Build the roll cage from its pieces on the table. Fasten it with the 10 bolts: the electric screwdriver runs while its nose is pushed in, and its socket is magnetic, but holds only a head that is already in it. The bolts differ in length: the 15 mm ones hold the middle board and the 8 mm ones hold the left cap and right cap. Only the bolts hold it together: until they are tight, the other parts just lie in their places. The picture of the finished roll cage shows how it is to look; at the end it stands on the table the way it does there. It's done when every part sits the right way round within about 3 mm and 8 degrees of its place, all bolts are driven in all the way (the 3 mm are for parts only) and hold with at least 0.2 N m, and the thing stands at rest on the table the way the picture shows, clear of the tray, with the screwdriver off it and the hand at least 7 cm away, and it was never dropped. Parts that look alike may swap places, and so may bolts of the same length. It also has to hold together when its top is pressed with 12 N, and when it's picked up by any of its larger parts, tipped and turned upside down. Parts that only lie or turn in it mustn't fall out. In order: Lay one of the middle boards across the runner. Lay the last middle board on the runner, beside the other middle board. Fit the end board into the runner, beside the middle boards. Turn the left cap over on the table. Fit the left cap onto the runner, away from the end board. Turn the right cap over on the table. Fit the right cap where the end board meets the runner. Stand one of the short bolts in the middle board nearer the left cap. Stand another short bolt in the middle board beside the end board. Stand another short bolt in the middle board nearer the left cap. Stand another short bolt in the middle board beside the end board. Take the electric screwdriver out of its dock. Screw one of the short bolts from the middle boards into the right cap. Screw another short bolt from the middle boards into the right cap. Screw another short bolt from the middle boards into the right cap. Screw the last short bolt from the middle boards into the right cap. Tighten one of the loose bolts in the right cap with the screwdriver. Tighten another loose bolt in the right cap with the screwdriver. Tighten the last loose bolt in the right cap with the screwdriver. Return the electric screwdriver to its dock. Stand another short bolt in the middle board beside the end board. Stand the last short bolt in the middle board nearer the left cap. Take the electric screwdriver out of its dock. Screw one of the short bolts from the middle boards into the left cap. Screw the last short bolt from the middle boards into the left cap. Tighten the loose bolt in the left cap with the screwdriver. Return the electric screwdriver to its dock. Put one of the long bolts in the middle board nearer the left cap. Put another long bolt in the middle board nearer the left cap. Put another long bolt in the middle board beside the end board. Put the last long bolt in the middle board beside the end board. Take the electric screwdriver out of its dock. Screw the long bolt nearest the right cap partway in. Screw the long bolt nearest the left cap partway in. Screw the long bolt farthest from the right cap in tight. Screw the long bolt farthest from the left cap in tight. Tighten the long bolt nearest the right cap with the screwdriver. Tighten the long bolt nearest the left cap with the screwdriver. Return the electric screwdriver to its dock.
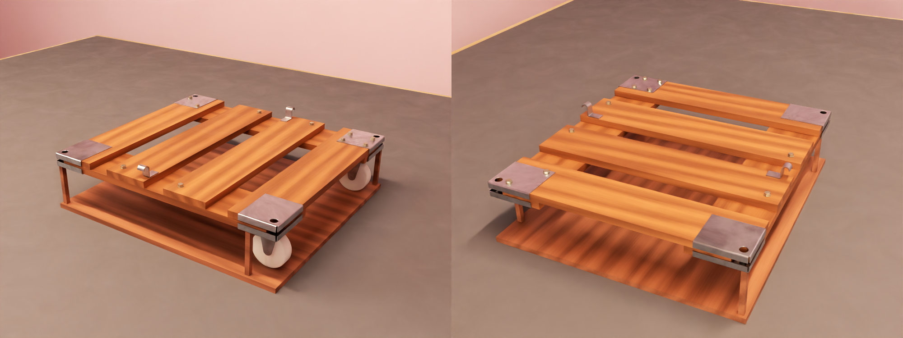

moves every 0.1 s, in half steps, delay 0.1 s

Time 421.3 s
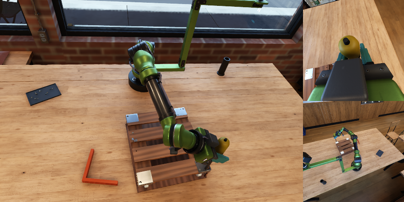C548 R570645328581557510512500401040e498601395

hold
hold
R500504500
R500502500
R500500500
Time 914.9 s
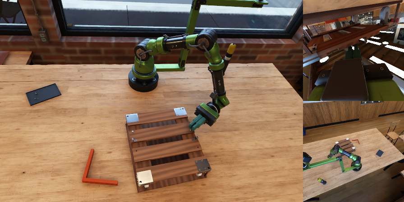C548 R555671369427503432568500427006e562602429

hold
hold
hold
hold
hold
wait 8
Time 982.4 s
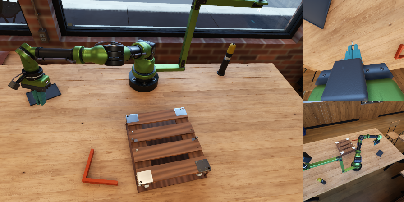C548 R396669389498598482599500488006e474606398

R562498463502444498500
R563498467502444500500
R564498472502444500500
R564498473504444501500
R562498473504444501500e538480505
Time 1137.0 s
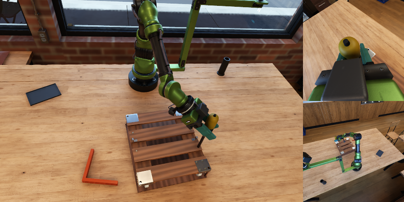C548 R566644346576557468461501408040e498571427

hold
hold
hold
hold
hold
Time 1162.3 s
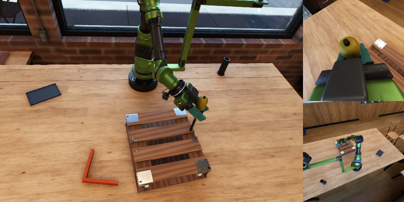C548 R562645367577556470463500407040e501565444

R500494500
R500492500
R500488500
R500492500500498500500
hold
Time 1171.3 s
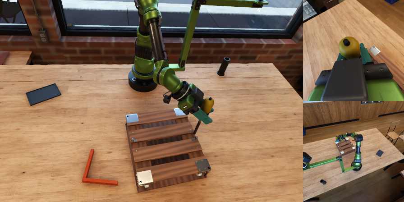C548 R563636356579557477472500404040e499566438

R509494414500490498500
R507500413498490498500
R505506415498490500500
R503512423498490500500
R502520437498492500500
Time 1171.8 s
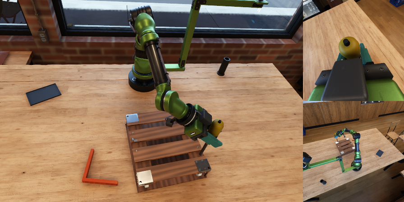C548 R565636333581557486482501402040e497578415

R502522453498496500500
R502516474500498500500
R500510490
hold
hold
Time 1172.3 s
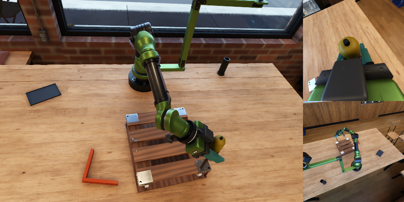C548 R565641325582557489486501401040e498588404

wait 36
R500500500
R500506500
R500512500
R500512500
R498508500
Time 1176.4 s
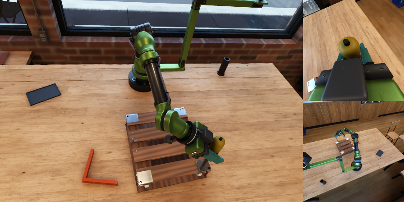C548 R565642325582557488486500401040e498589404

R498506500
R500506500
R500506500
R500506502
R500508502
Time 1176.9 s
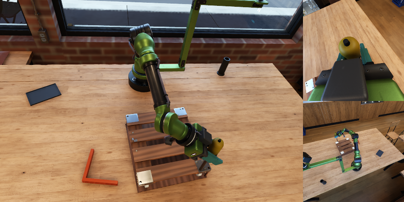C548 R565644325581557489486501401040e498589403

hold
R500508500
hold
hold
hold
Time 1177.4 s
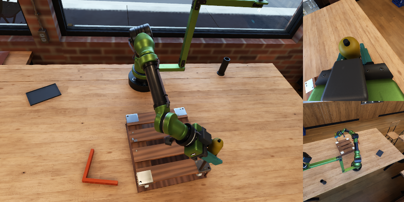C548 R565644325582557488486500401040e497589403

hold
hold
hold
hold
hold
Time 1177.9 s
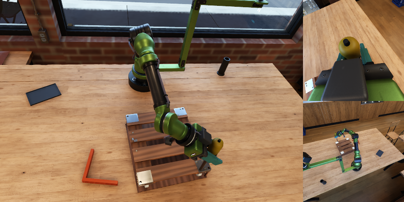C548 R565644325582557488486500401040e497589403

hold
hold
hold
hold
hold
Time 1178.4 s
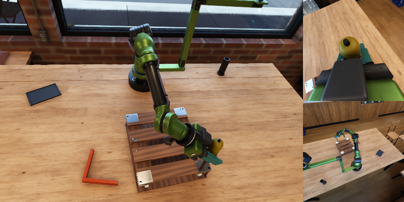C548 R565644325582557488486500401040e497589403

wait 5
R500506502
R500504502
R500502500
R500506500
R500508500
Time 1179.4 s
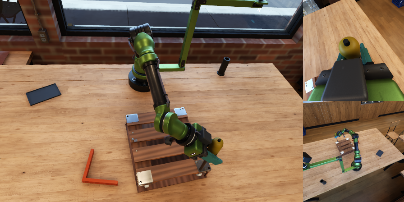C548 R565644325582557488486500401040e497589403

R500508500
hold
hold
R498508500
hold
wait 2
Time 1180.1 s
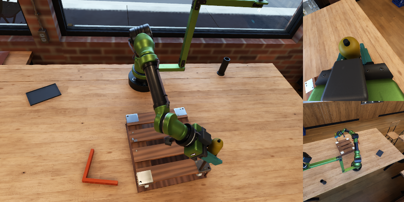C548 R565645325582556488486500401040e497589403

R500504500
hold
hold
hold
hold
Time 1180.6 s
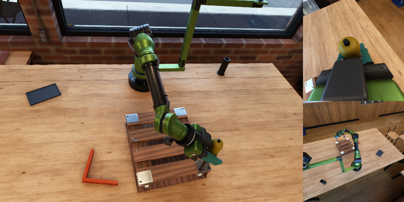C548 R565645325582557488486500401040e497589403

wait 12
R500506500
R500508500
hold
R500510502
hold
R500510500
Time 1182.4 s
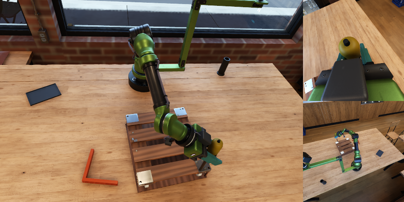C548 R565645325582557488486500401040e497589403

hold
hold
R500508500500500500500
hold
hold
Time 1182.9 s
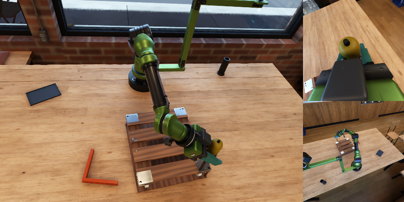C548 R565645325582556489486500401040e497590403

hold
hold
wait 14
R500504500500498500500
R500502502500496500500
R500500502500494500500
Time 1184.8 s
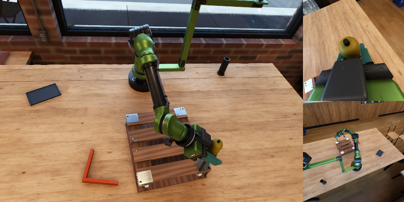C548 R565645325582556489486500401040e497590403

R500498502500492500500
R500498502
R500494502500496500500
R500490502
R500488500
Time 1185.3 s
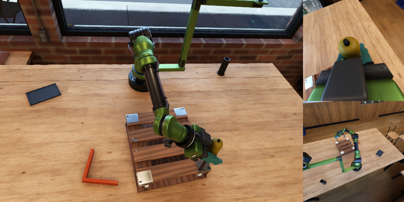C548 R565645325582556493492500400040e497591402

hold
hold
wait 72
R502496502
R506488508500498500500
R516482518500496500500
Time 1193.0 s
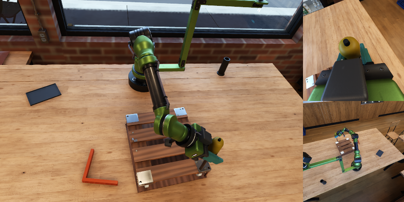C548 R565643325582556494492500400040e497591402

R529482535500492500500
R543484553500488500500
R553488565500484500500
R557492575500484500500
R558494579500484500500
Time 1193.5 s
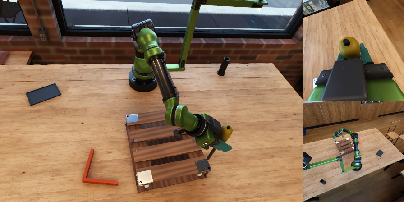C548 R574639337583556501501500400040e500586406

R557492583500482500500
R557492585500482502500
R555492584500482500500
R552490586500482500500
R550490587500482500500
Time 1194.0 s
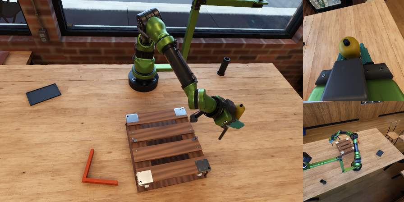C548 R590638359581556514516500401040e504579413

R549492589502482500500
R549492589502482500500
R549492591500484500500
R545494592500484500500
R538494593500482500500e518484529
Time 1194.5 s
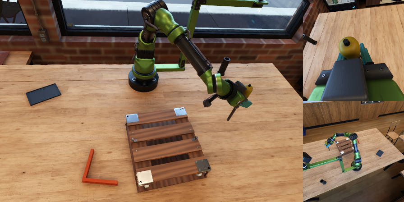C548 R603636383578557527532500405040e508575420

R536492594500482500500
R535490596500482500500
R534490594500482500500
R534490594500482500500
R532490595500484500500
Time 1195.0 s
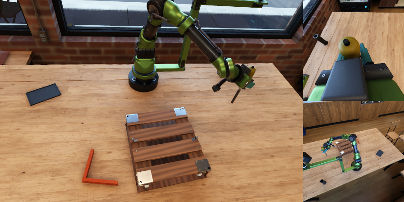C548 R613634409572557539547500412040e513571427

R528490595500484500500
R524490594500482500500
R524492594500482500500
R523492596500484500500
R520490599500484498500
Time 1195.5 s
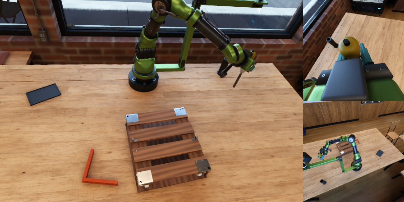C548 R621632435565557550561500421040e516570432

R517490598500482498500
R512492599502482500500
R511492597500482500500
R509492594500482500500
R508492592500484500500
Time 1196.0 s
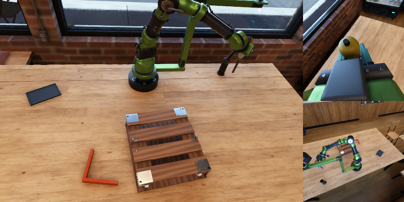C548 R625630462556556560573500432040e521569436

R505490594500484500500
R504492591500484500500
R503496587500484500500
R500500574500486500500
R499504557500488500500
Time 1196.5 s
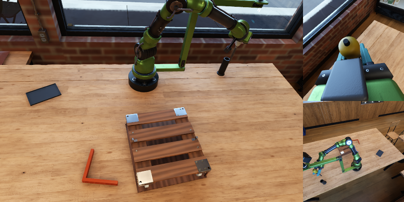C548 R627628487546557568583500444040e527570439

R500506537
R500506518502496500500
R499504506
hold
hold
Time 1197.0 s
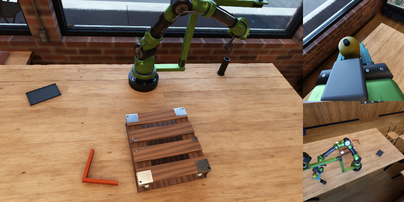C548 R627630496541556571586501449040e531572439

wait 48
R500500502
R501506504498500498500
R505510507
R506514510
R508516510
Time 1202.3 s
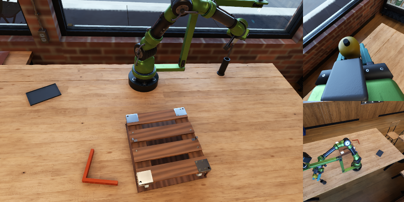C548 R627631497542556571586500449040e532572439

R505524507
R502534502
R500548498e519514488
R500562498
R498568498
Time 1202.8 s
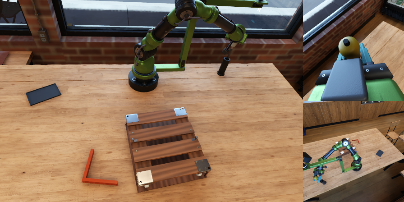C548 R628640498542556571586500449040e537575436

R498566500
R498558498
R498548500
R498534500
R498522500
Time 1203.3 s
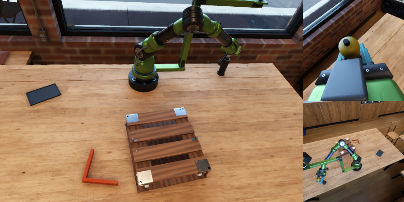C548 R628657498542556571586500449040e544583429

R498516498
R498512500
R500512500
R500510500
R500506500
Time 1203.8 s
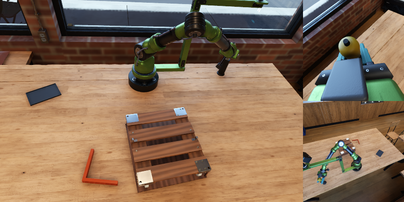C548 R628662498542556571586499449040e546587426

hold
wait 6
R498502500500500500530
hold
hold
hold
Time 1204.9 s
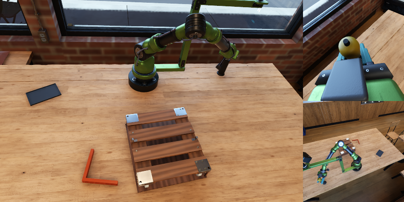C548 R628662498542556571586499449040e547587426

hold
hold
hold
hold
R497494495
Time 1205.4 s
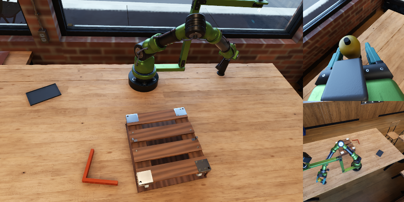C548 R628662498542556571586499449070e547587426

R491482484
R482468471
R474456459
R471452456
R480460463
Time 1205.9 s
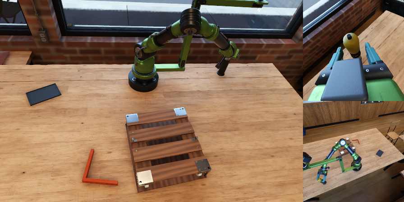C548 R624656492542556571586499449070e539582425

R486470472
R487476476
R488480481e478484514
hold
hold
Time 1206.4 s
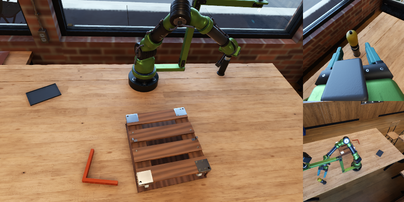C548 R620648484542556571586499449070e530576427

hold
hold
hold
hold
hold
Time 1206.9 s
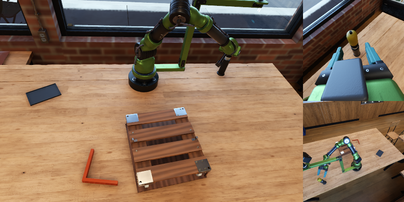C548 R619648484542556571586499449070e530576428

hold
hold
hold
hold
hold
